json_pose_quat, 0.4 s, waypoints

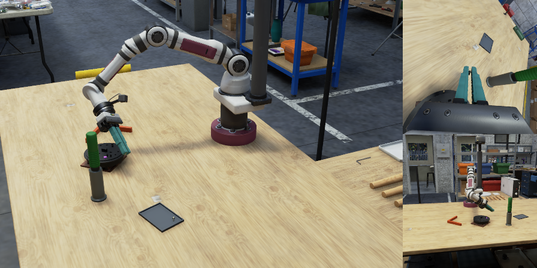R 443 103 847, -19 77 -61, 72 53 45, 6. Camera 764 1471 1605, -35 -82 -45, -92 40 -1
{"arm": {"position": [0.443, 0.103, 0.847], "rotation": [0.253, -0.321, -0.837, -0.363], "gripper": 0.006}}

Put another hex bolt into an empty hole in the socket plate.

{"arm": {"position": [0.471, 0.045, 0.849], "rotation": [0.280, -0.501, -0.712, -0.404], "gripper": 0.000}}
